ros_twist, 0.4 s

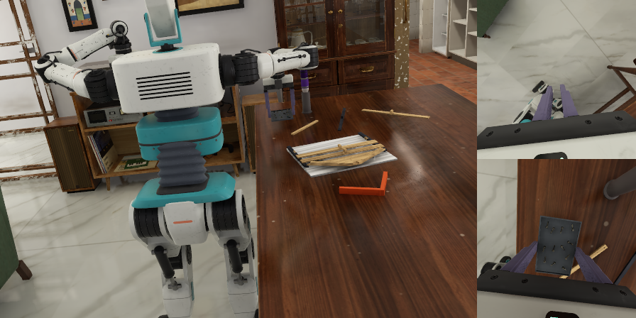R 551 -354 61, 0 -1 -100, 1 -100 1, 96. L 377 240 265, 0 0 -100, 82 -58 0, 20. Base. Camera -1437 -325 663, 92 9 -37, 4 -99 -13

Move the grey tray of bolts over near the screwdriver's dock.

right_twist: {linear: {x: -0.002, y: -0.001, z: -0.071}, angular: {x: 0.00, y: 0.00, z: 0.00}}
right_gripper: {position: 0.086}
left_twist: {linear: {x: 0.000, y: 0.000, z: 0.000}, angular: {x: 0.00, y: 0.00, z: 0.00}}
left_gripper: {position: 0.020}
cmd_vel: {linear: {x: 0.000, y: 0.000}, angular: {z: 0.000}}
